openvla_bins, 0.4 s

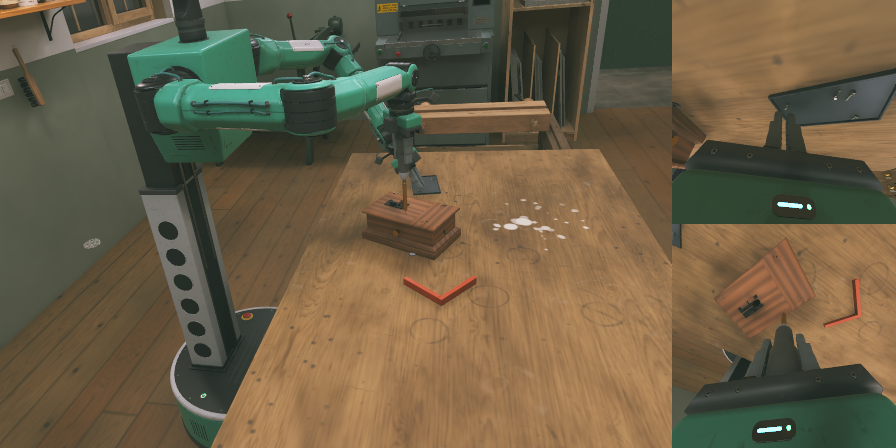R 178 -179 1367, 10 87 48, 47 39 -79, 35. L 294 -139 1802, 52 85 12, 56 -44 70, 7. Base. Camera 801, -10 -87 -48

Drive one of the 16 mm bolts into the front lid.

129 132 131 128 128 128 59 128 128 128 128 128 128 19 128 128 128
